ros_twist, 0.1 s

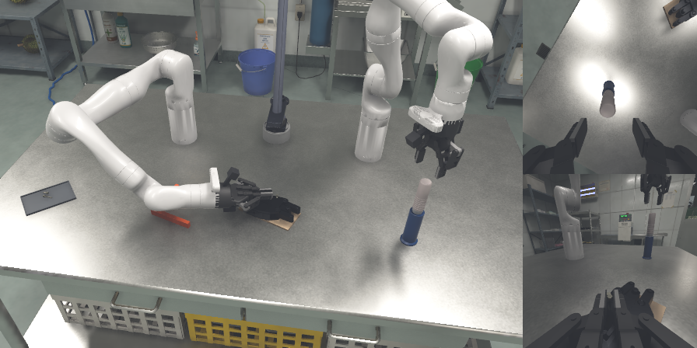R 384 11 60, -33 94 -12, 94 33 -2, 9. L 445 432 273, 0 0 -100, -80 -60 0, 62. Camera 1390 157 978, -76 -12 -64, -15 99 0

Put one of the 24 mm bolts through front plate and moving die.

right_twist: {linear: {x: -0.001, y: 0.005, z: -0.016}, angular: {x: 0.00, y: 0.00, z: 0.00}}
right_gripper: {position: 0.008}
left_twist: {linear: {x: 0.000, y: 0.000, z: 0.000}, angular: {x: 0.00, y: 0.00, z: 0.00}}
left_gripper: {position: 0.062}
